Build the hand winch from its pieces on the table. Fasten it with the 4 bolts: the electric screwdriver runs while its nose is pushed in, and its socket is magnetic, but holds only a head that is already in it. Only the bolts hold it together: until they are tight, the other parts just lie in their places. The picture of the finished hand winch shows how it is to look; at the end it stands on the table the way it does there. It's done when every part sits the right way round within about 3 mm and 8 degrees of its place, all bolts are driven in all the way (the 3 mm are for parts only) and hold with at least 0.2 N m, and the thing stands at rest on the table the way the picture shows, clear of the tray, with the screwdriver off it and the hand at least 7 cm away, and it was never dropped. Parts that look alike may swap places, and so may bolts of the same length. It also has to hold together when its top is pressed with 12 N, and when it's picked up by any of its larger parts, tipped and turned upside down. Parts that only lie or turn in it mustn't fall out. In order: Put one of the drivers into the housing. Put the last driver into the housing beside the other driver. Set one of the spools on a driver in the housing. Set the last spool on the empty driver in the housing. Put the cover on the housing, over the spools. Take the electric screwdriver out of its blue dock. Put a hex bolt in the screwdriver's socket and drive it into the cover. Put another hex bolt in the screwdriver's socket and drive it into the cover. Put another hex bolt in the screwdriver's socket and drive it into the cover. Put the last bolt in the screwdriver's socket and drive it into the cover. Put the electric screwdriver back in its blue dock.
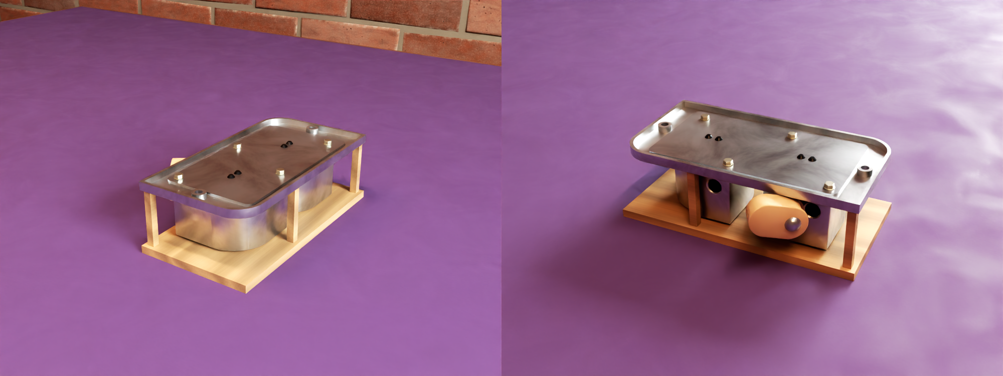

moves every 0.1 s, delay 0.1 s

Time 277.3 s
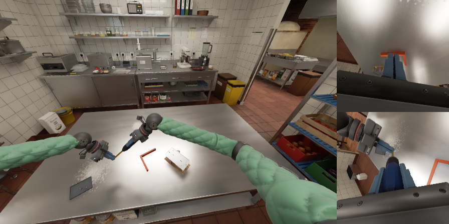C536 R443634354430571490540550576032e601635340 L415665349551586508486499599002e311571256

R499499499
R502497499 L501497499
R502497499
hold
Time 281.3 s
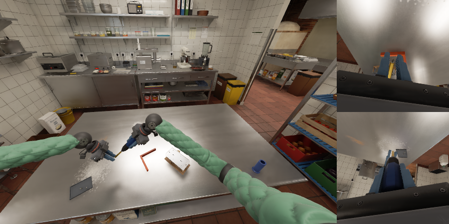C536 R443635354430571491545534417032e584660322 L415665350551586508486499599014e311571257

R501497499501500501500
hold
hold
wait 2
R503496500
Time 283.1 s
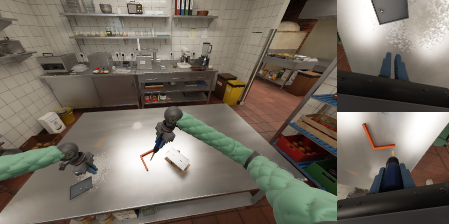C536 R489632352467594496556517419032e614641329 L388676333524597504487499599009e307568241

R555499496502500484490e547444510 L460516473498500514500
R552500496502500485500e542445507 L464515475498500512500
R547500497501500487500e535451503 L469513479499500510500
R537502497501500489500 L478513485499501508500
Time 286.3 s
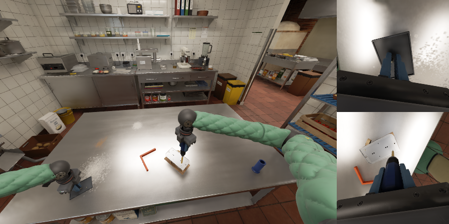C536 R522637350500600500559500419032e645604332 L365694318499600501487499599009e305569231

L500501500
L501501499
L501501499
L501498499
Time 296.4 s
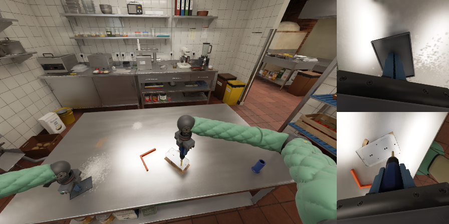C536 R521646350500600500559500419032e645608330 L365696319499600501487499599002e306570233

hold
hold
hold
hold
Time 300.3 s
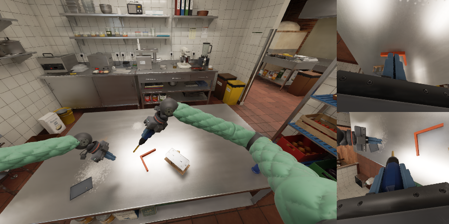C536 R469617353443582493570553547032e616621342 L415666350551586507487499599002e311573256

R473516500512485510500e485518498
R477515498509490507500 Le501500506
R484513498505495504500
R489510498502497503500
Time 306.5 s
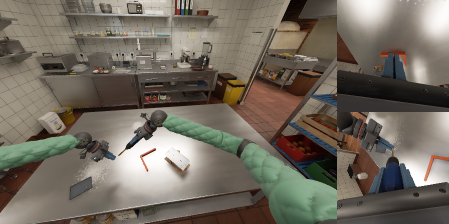C536 R449630354430571490541551576032e606631340 L415665350551586507487499599002e311571257

R496500500
R496500500
R497501499
R498501498
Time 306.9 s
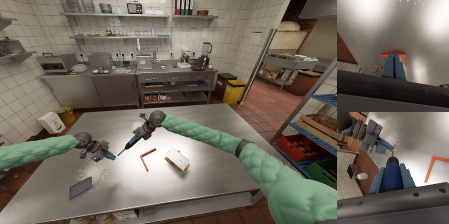C536 R448630354430571490541551576032e605631341 L415665350551586507487499599002e311571257

R498502498
R497502499
R497502499
R497502499
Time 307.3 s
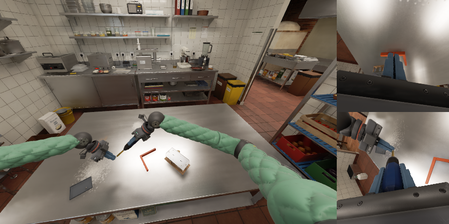C536 R446632354430571490541551576032e603632341 L415665350551586507487499599002e311571257

R498502498 L501498499
R499501498
R499500498
L501498499
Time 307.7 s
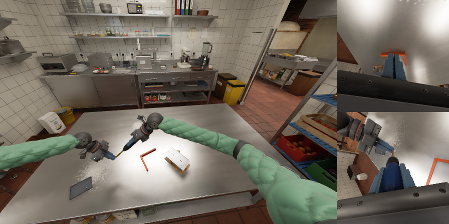C536 R444634354430571490541551576032e602633341 L415665350551586507487499599002e311571256

R500499499
R499499499
R499499499
R502497499 L501497499
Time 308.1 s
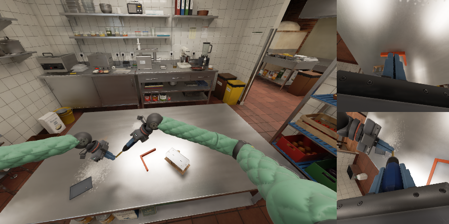C536 R444634354430571490541551576032e601634341 L415665350551586507487499599002e311571256

hold
hold
hold
hold
hold
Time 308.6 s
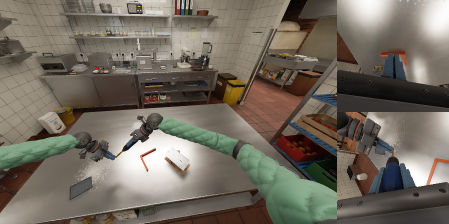C536 R444634354430571490541551576032e602633341 L415664350551586507487499599002e311571256

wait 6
R499497499
R498496499499501501500
R499497499494506500500
R500498499489511499500 L502498499
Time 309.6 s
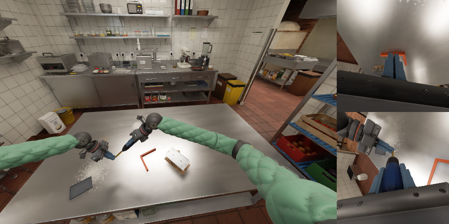C536 R443634354430571490542552574032e601633341 L415664350551586507487499599002e311571256

R500498499487514499500
R501498499486514500500
R501498499486514500500
R500498499486515500500
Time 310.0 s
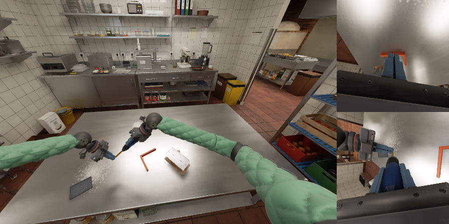C536 R443634354431571490557563553032e599636339 L415664350551586507487499599002e311571256

R500498499483517499500
R500498499481520499500
R500498499479522499500
R500498499478522499500
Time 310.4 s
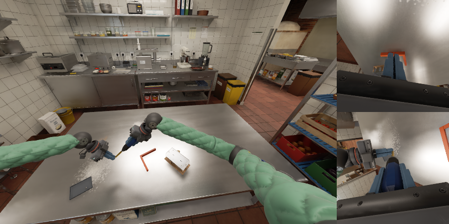C536 R443634354431572491570569518032e597640337 L415664350551586507487499599002e311571256

R501498499477523499500
R501498499477523499500
R501498499478522499500
R500497499477523498500
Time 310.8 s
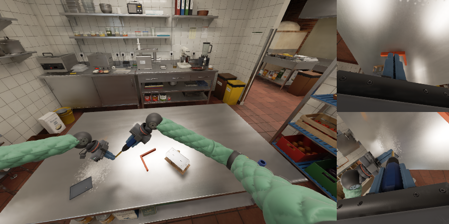C536 R443634354431571491570564470032e594646333 L415664350551586507487499599002e311571256

R500498499477523498500
R500498499478523499500
R500498499480521499500
R500498499482519499500
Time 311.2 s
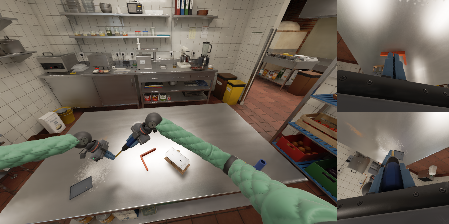C536 R443635354431572491555544429032e590652329 L415664350551586507487499599001e311571256

R500498499490511500500
hold
R501497499500500502500
hold
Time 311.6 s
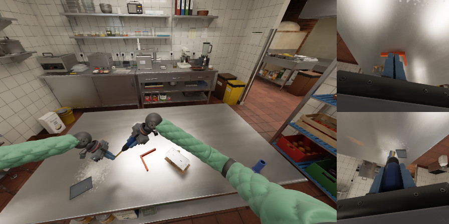C536 R443635354431572491546533417032e587655327 L415665350551586507487499599002e311571257

hold
Re483516487
hold
hold
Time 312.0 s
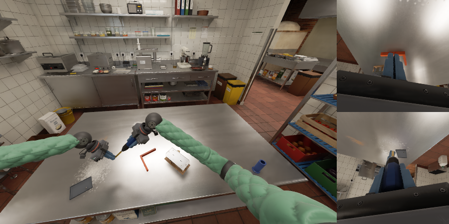C536 R443634354431572491546533418032e585657325 L415664350551586507487499599002e311571256

L502499499500500500514
L502500499500500500508
hold
hold
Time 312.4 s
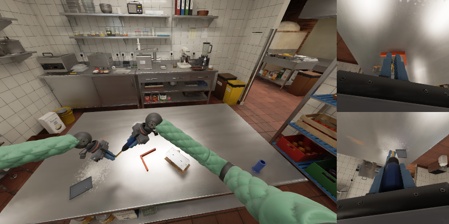C536 R443634354431572491546533418032e584659323 L415664350551586507487499599008e311571257

R501498499
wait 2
R503496499
R507493500500500500500 L502498500
R512488500
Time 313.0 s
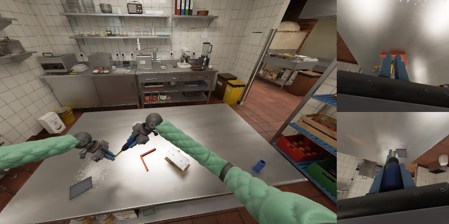C536 R443634354430571491545534418032e584659323 L415665350551586507487499599009e311571257

R521487501500500497500 L501498499501502501500
R532490502501500492500 L499499497503505501500
R542495504502500487500 L496501495507514502500
R551499504503500483500 L493503492513525504500
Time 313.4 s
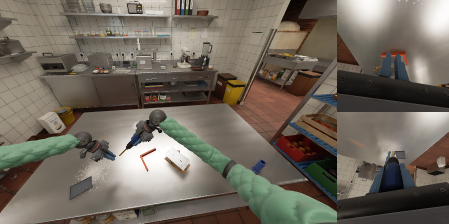C536 R452631355435575491547532418032e590655325 L415665350551586507490497599009e311571256

R555502505503500481500 L490504490518534505500
R557502504503500480500 L489505489520539506500e499500497
R557501505503500480500e537460518 L488505488520541506500
R556501505503500480500e547441524 L488504489519542506500
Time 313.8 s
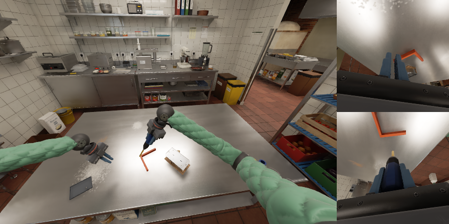C536 R474632357458591495555521419032e603644331 L410667346547588505537475589009e310571253

R554501505502500481500e547433523 L489505489519542506500
R551500506502501483500e540436518 L489505489518542505500
R543501505502501485500e531446513 L488505488517542505500
R534503503501500488500e520463507 L487504489517543505500
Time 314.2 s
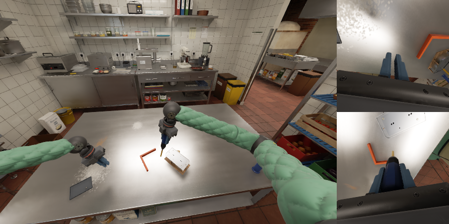C536 R497633360485599499559508419032e623618340 L405670342542591502583461540009e308571250

R524504502501500492500e512479503 L487504489516544504500
R517504501501500494500e507487502 L488505489515544504500
R511503501e504488503 L489505489515545504500
R505501500500500499500e502488504 L489504489514544503500
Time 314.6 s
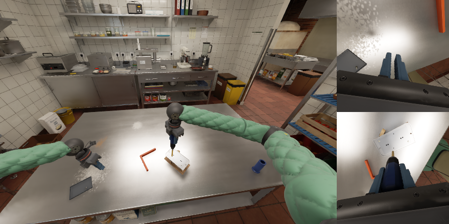C536 R508636361499600500559501419032e630606341 L399672337536593499589465471009e308570246

R502501499 L488505488514545503500
L488505488513545503500
R501499499 L488505489512545503500
R502498499 L488504490511545502500e500498501
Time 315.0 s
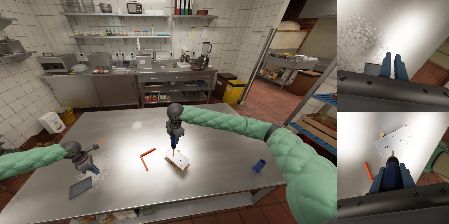C536 R509637361500600500559500419032e632603342 L394675333530595496551480416009e307570243

R502498499 L487504488511546502500
L488505489510545502500
L488505489509545501500
L488504489508545501500
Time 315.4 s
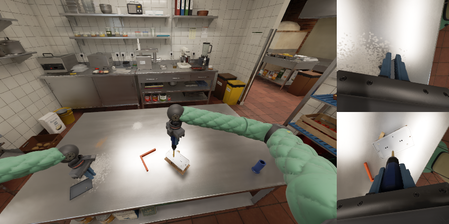C536 R509638361500600500559500419032e632604342 L388679328523597493485496401009e307570240

L488505488508547501500e500498501
L489504489507546500500
L488503489506546500500
L488504489505545500500
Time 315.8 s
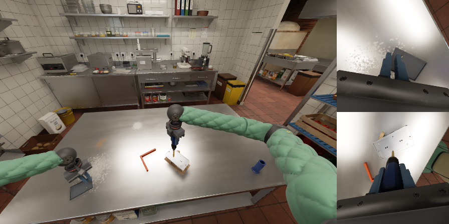C536 R509638361500600500559500419032e632604342 L383681323517598490426506433009e306569238

L489505490505543500500
L490505491504538499500
L493506492503530499500
L495508495502521500500
